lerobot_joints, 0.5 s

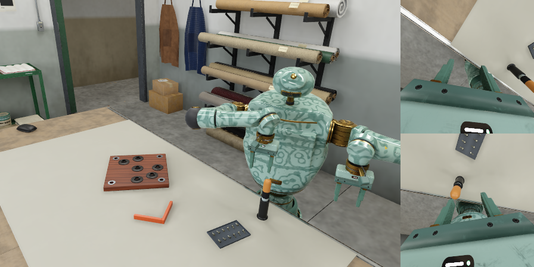R joints 114 21 -80 118 147 -121 140, 377 -44 243, 0 -1 -100, 2 -100 1, 61. L joints 109 62 -79 120 148 -130 106, 439 281 233, 0 1 -100, 0 -100 -1, 60. Torso joints 227. Base. Camera 1447 141 863, -84 -36 -42, -41 91 4
{"right_j1.pos": 114.0, "right_j2.pos": 21.0, "right_j3.pos": -79.9, "right_j4.pos": 118.5, "right_j5.pos": 147.4, "right_j6.pos": -121.3, "right_j7.pos": 140.0, "right_grip.pos": 56, "left_j1.pos": 109.5, "left_j2.pos": 62.2, "left_j3.pos": -78.6, "left_j4.pos": 119.6, "left_j5.pos": 147.9, "left_j6.pos": -129.9, "left_j7.pos": 106.1, "left_grip.pos": 55, "t1.pos": 227.3, "forward.pos": 0.0, "left.pos": 0.0, "turn_left.pos": 0.0}

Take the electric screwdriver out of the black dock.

{"right_j1.pos": 111.3, "right_j2.pos": 14.4, "right_j3.pos": -80.8, "right_j4.pos": 115.4, "right_j5.pos": 142.4, "right_j6.pos": -119.3, "right_j7.pos": 142.6, "right_grip.pos": 56, "left_j1.pos": 109.6, "left_j2.pos": 62.2, "left_j3.pos": -78.5, "left_j4.pos": 119.6, "left_j5.pos": 148.1, "left_j6.pos": -129.9, "left_j7.pos": 106.1, "left_grip.pos": 55, "t1.pos": 226.5, "forward.pos": 0.0, "left.pos": 0.0, "turn_left.pos": 0.0}
